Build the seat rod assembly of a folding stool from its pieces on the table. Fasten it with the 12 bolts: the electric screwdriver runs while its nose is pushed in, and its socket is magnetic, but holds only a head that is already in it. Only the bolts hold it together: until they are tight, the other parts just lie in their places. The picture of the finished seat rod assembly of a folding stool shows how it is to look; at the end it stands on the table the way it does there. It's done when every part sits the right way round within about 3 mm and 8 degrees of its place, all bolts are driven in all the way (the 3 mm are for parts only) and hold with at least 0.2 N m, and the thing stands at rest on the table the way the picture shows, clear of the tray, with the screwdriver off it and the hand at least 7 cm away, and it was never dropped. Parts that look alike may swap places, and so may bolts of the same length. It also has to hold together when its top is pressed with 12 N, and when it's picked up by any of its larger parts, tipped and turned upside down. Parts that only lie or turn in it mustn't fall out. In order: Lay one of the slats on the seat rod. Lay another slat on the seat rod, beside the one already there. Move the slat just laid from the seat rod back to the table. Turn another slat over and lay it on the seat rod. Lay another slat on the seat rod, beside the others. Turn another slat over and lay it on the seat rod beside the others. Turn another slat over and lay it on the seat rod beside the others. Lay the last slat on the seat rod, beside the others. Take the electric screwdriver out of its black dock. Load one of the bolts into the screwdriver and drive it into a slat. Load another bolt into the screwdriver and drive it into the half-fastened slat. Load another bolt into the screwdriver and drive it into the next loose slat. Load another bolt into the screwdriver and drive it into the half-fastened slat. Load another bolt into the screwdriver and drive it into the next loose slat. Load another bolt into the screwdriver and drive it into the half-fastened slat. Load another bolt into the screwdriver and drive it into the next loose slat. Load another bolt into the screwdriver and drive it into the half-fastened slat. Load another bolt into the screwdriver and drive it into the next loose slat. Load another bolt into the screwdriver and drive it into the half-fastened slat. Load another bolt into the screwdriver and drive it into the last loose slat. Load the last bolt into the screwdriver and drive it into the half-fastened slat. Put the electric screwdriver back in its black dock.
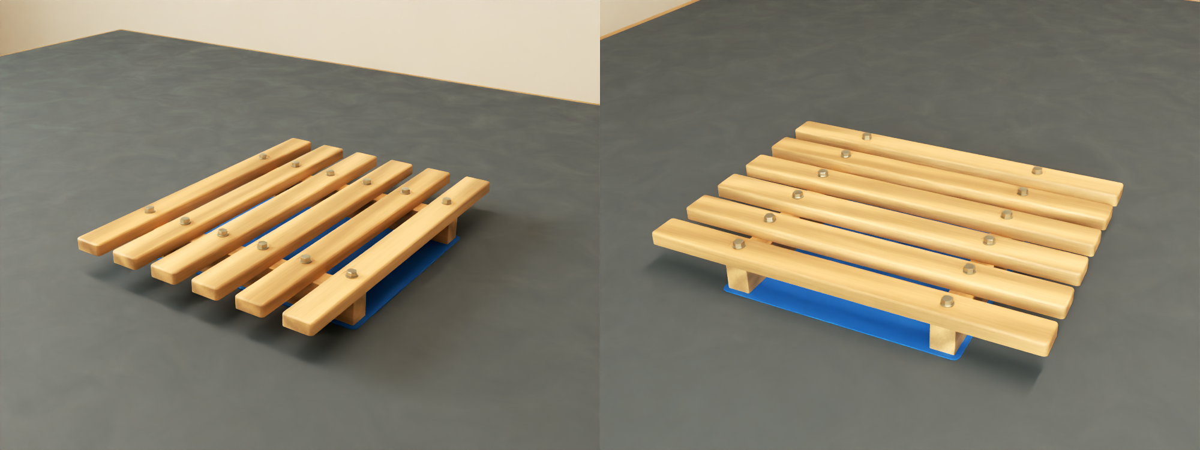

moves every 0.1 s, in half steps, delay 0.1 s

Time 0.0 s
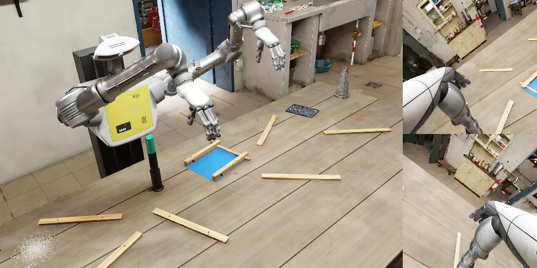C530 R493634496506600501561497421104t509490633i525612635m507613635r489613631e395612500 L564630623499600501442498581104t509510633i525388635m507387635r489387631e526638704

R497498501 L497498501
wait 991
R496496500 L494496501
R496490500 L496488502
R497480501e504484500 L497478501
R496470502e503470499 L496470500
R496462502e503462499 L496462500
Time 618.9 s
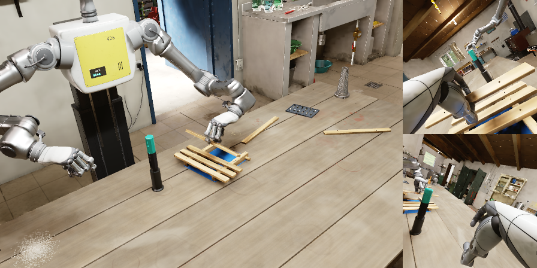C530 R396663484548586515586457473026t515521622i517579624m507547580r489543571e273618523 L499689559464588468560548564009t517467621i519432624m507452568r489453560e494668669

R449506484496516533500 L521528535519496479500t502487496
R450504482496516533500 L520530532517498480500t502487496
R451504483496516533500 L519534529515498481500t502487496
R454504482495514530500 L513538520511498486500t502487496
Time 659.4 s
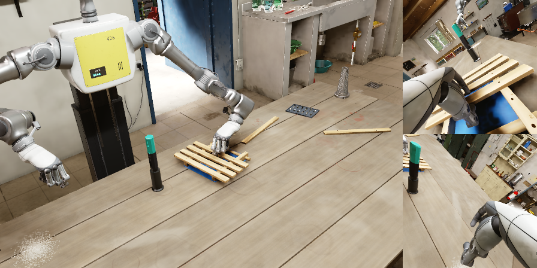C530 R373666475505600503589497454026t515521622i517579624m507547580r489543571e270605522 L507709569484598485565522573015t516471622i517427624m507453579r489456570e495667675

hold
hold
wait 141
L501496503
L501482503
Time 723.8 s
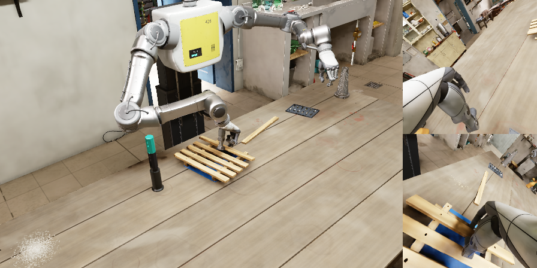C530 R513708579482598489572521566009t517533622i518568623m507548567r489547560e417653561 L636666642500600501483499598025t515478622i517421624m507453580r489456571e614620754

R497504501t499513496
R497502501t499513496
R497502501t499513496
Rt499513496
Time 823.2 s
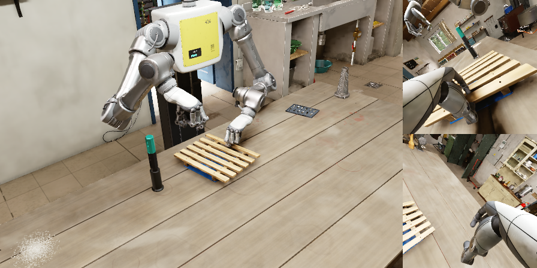C530 R483642511505600504589497454023t515524622i517578623m506547580r489543571e407649561 L521710583482597484563524574009t517466622i519431624m507451568r489454560e571683694

Lt501487496
Lt501487496
L501500503t501487496
Lt501487496
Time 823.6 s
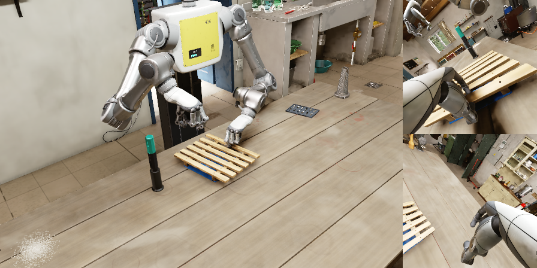C530 R483642511505600504589497454023t515524622i517578623m506547580r489543571e407649561 L521710584482597485564523574009t517466622i519431624m507451568r489454560e571683693

Lt501487496
Lt501487496
Lt501487496
Lt501487496
Lt501487496
Lt501487496
Lt501487496
Lt501487496
Lt501487496
Lt501487496
Lt501487496
Lt501487496
Lt501487496
Lt501487496
Lt501487496
Lt502487496
Lt502487496
Lt502487496
Lt502487496
Lt502487496
Lt502487496
Lt502487496
Lt502487496
Lt502487496
Lt502487496
Lt502487496
Lt502487496
Lt502487496
Lt502487496
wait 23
Lt503487496
Lt503487496
Lt503487496
Lt503487496
Lt503487496
Lt503487496
Lt503487496
Lt503487496
Lt503487496
Lt503487496
Lt503487496
Lt503487496
Lt503487496
Lt503487496
Lt503487496
Lt503487496
Lt503487496
Lt503487496
Lt503487496
Lt503487496
Lt503487496
Lt503487496
Lt503487496
Lt504487496
Lt504487496
Lt504487496
Lt504487496
Lt504487496
Lt504487496
Lt504487496
Lt504487496
Lt504487496
Lt504487496
Lt504487496
Lt504487496
Lt504487496
Lt504487496
Lt504487496
L499496502t504487496
L499494502t504487496
Lt504487496
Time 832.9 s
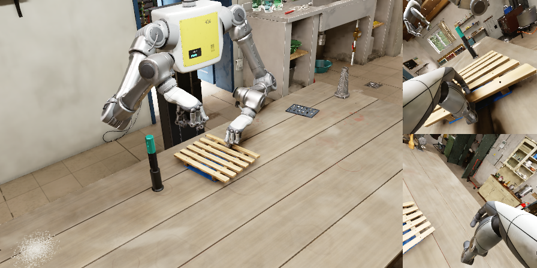C530 R483642511505600504589497454023t515524622i517578623m506547580r489543571e407649561 L521710584482597485564523574009t517466622i519431624m507451568r489454560e571683693

L501496503500498500500t504487496
Lt504487496
L499498502499498502500t504487496
L499500502t504487496
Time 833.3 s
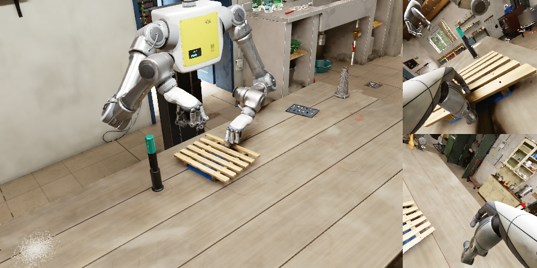C530 R483642511505600504589497454023t515524622i517578623m506547580r489543571e407649561 L521709584482597485563523574009t517466622i519431624m507451568r489454560e571683694

Lt504487496
L501502503t504487496
Lt504487496
Lt504487496
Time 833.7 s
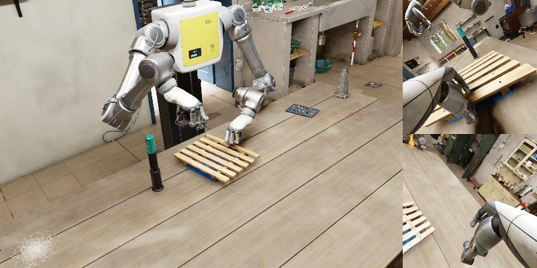C530 R483642511505600504589497454023t515524622i517578623m506547580r489543571e407649561 L521710583481597484562524574009t517466622i519431624m507451568r489454560e570683694

Lt504487496
Lt504487496
Lt504487496
Lt504487496
Lt505487496
Lt505487496
Lt505487496
Lt505487496
Lt505487496
Lt505487496
Lt505487496
Lt505487496
Lt505487496
Lt505487496
Lt505487496
Lt505487496
Lt505487496
Lt505487496
Lt505487496
Lt505487496
Lt505487496
Lt505487496
Lt505487496i501514493
Lt505487496
Lt506487496
Lt505487496i502513494
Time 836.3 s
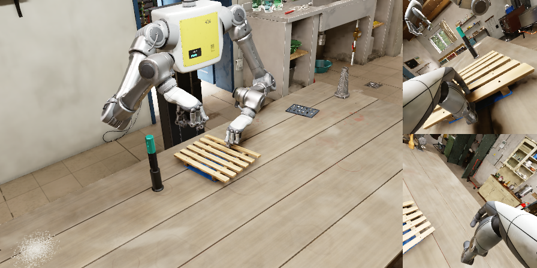C530 R483642511505600504589497454023t515524622i517578623m506547580r489543571e407649561 L521710583481597484562524574009t517467622i518432623m507451568r489454560e570683694

Lt505487496
Lt505487496
Lt505487496
Lt505487496
Lt505487496
Lt505487496
Lt505487496
Lt505487496
Lt505487496
Lt505487496
Lt505487496
Lt505487496
Lt505487496
Lt505487496
Lt505487496
Lt505487496
Lt505487496
Lt505487496
Lt505487496
Lt505487496
Lt505487496
Lt505487496
Lt505487496
Lt505487496
Lt505487496
Lt504487496
Lt504487496
Lt504487496
Lt504487496
Lt504487496
Lt504487496
Lt504487496
Lt504487496
Lt504487496
Lt504487496
Lt504487496
Lt504487496
Lt504487496
Lt504487496
Lt504487496
Lt504487496
Lt504487496
Lt504487496
Lt504487496
Lt504487496
Lt504487496
Lt504487496
Lt504487496
Lt504487496
Lt504487496
Lt504487496
Lt504487496
Lt504487496
Lt504487496
Lt504487496
Lt504487496
Lt504487496
Lt504487496
Lt504487496
Lt504487496
Lt504487496
Lt504487496
Lt504487496
Lt504487496
Lt503487496
Lt503487496
Lt503487496
Lt503487496
Lt503487496
Lt503487496
Lt503487496
L499494502t503487496
L501494503500502500500t503487496
L501496503500504500500t503487496
Lt503487496
L502500501t503487496
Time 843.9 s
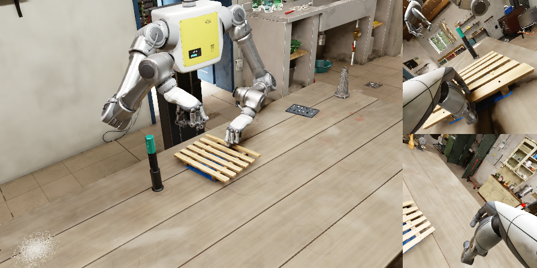C530 R483642511505600504589497454023t515524622i517578623m506547580r489543571e407649561 L521709584481597485563524574009t517467622i518432623m507451568r489454560e571683693

L501500503t503487496
Lt503487496
L500500504t503487496
Lt503487496
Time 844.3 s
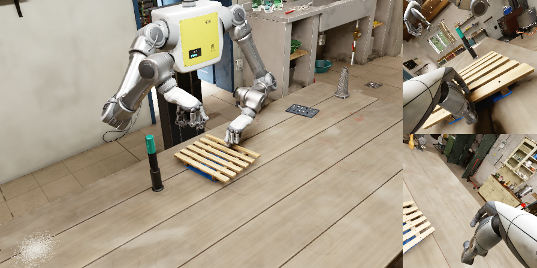C530 R483642511505600504589497454023t515524622i517578623m506547580r489543571e407649561 L520710584481597485564524573009t517467622i518432623m507451568r489454560e571683693

L501500503t503487496
Lt503487496
Lt503487496
Lt503487496
Lt503487496
Lt503487496
Lt503487496
Lt503487496
Lt503487496
Lt503487496
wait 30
Lt502487496
Lt502487496
Lt502487496
Lt502487496
Lt502487496
Lt502487496
Lt502487496
Lt502487496
Lt502487496
Lt502487496
Lt502487496
Lt502487496
Lt502487496
Lt502487496
Lt502487496
Lt502487496
Lt502487496
Lt502487496
Lt502487496
Lt502487496
Lt502487496
Lt502487496
Lt501487496
Lt501487496
Lt501487496
Lt501487496
Lt501487496
Lt501487496
Lt501487496
Lt501487496
Lt501487496
Lt501487496
Lt501487496
Lt501487496
Lt501487496
Lt501487496
Lt501487496
Lt501487496
Lt501487496
Lt501487496
Lt501487496
Lt501487496
Lt501487496
Lt501487496
Lt501487496
Lt501487496
Lt501488497i502512495
Lt500495499i501506498
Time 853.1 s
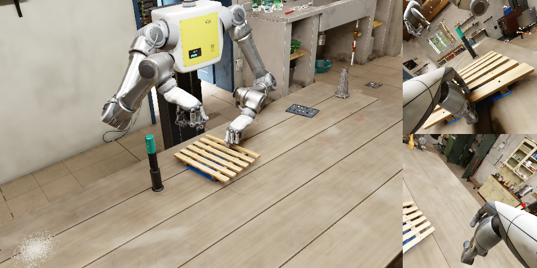C530 R483642511505600504589497454023t515524622i517578623m506547580r489543571e407649561 L520710584481597485564524573009t517467622i518432623m507451568r489454560e571683694

Lt500500499i500500501
Lt500500499i500499500
Lt500501500
Li500499499
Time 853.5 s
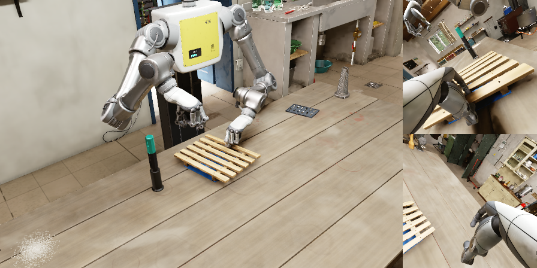C530 R483642511505600504589497454023t515524622i517578623m506547580r489543571e407649561 L520710584481597485564524573012t517468622i518430624m507451568r489454560e571683694

Lt500502500i500499499
Lt500502500i500498500
Lt500502500i500498500
hold
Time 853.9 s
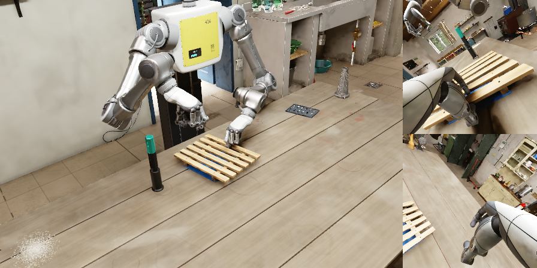C530 R483642511505600504589497454023t515524622i517578623m506547580r489543571e407649561 L520710584481597485564524573014t516470622i518428624m507451568r489454560e571683694

Lm500501505r500502505
Lm500501506
Lm500500506r500501506
Lm500500507r500501506
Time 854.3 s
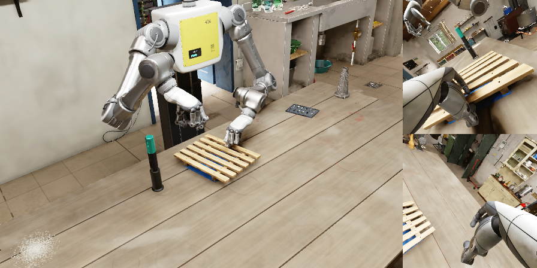C530 R483642511505600504589497454023t515524622i517578623m506547580r489543571e407649561 L520710584481597485564524573015t516471622i518427624m507452573r489456565e571683694

L501496503r500501506
L500494500m500501505
L500492500
hold
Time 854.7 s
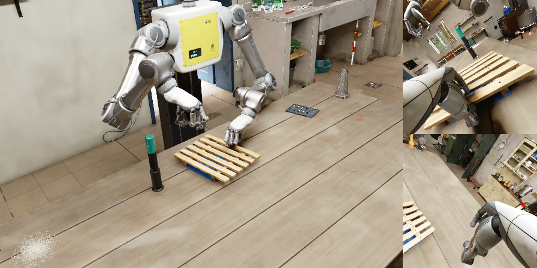C530 R483642511505600504589497454023t515524622i517578623m506547580r489543571e407649561 L520709583481597485564524573015t516471622i518427624m507453579r489457571e572683693

hold
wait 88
L501494503
L499488502501500498500
L496482502504500493500
